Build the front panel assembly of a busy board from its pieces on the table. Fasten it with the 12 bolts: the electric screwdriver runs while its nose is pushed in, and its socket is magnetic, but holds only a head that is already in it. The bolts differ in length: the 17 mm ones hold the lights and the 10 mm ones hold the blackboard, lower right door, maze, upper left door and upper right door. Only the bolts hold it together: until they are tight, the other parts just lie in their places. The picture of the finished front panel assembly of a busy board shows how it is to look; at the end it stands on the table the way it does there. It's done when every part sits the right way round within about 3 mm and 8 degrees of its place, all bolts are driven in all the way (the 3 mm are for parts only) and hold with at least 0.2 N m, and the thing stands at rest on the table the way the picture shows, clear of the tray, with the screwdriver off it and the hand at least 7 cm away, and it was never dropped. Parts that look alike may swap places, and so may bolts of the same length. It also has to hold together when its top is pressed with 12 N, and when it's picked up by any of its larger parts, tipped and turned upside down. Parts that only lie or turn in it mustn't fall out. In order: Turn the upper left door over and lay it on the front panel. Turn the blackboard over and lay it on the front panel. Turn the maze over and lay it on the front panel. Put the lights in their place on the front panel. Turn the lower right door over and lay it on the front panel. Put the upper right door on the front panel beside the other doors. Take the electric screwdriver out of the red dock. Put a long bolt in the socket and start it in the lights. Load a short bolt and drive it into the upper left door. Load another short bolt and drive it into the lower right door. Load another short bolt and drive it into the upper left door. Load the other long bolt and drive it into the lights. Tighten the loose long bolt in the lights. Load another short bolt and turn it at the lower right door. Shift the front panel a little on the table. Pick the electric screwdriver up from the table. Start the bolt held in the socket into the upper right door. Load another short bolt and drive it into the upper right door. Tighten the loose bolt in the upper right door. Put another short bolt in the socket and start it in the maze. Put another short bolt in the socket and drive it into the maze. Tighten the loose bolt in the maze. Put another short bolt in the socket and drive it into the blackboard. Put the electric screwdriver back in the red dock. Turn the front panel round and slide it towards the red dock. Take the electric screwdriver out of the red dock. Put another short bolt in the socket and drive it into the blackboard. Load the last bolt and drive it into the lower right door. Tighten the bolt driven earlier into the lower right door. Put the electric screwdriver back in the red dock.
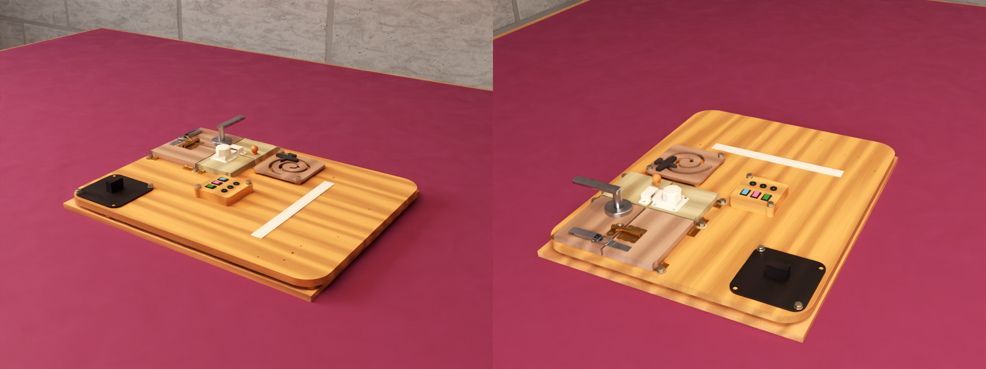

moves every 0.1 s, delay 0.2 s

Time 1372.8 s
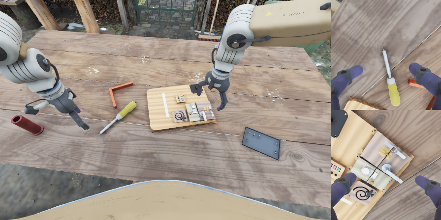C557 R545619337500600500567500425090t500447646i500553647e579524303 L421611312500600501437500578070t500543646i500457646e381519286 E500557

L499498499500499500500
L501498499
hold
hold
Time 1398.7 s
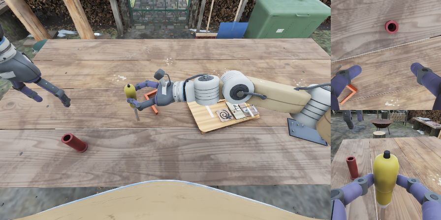C557 R472591323407532519520500598027t500477645i500521646e591568293 L416581310500600499402500521075t500546646i500455646e380497273 E500557

hold
hold
hold
hold
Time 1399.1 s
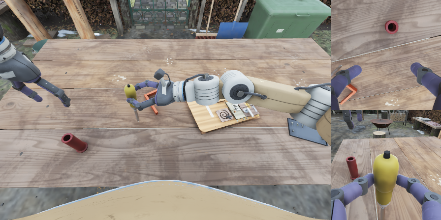C557 R472591323407532519520500598027t500477645i500521646e591568293 L416581310500600499402500521075t500546646i500455646e380497273 E500557

hold
hold
hold
hold
hold
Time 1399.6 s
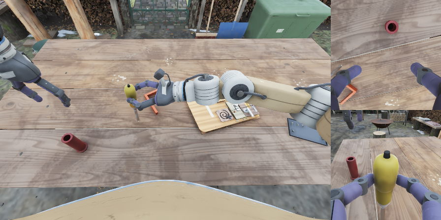C557 R472591323407532519520500598027t500477645i500521646e591568293 L416581310500600499402500521075t500546646i500455646e380497273 E500557

hold
hold
hold
hold
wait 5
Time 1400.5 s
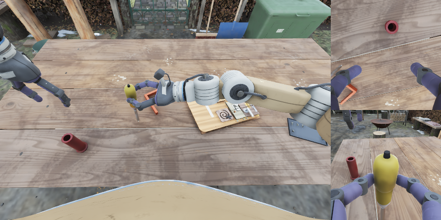C557 R472591323407532519520500598027t500477645i500521646e591568293 L416581310500600499402500521075t500546646i500455646e380497273 E500557

hold
hold
hold
hold
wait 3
